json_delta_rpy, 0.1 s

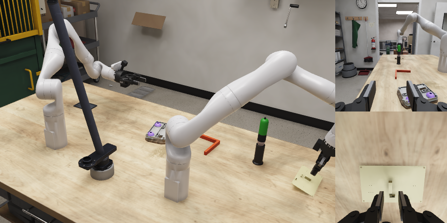R 414 -772 85, 5 26 -96, -100 5 -4, 25. L 539 193 200, 0 -100 0, -100 0 0, 52. Camera -912 -861 917, 77 46 -45, 52 -85 2

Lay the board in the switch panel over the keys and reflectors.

{"right": {"position": {"x": -0.2, "y": 3.2, "z": -5.9}}}
